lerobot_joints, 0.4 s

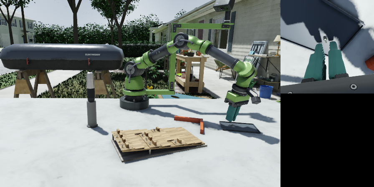R joints -58 56 -10 60 -13 90 173, 297 429 39, -18 -10 -98, 46 -89 0, 11. Camera 1157 4 359, -97 2 -24, 2 100 1
{"j1.pos": -58.0, "j2.pos": 56.4, "j3.pos": -9.6, "j4.pos": 60.4, "j5.pos": -13.2, "j6.pos": 89.5, "j7.pos": 173.4, "grip.pos": 12}

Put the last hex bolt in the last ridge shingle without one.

{"j1.pos": -59.2, "j2.pos": 57.6, "j3.pos": -11.0, "j4.pos": 61.6, "j5.pos": -10.7, "j6.pos": 86.9, "j7.pos": 173.2, "grip.pos": 12}
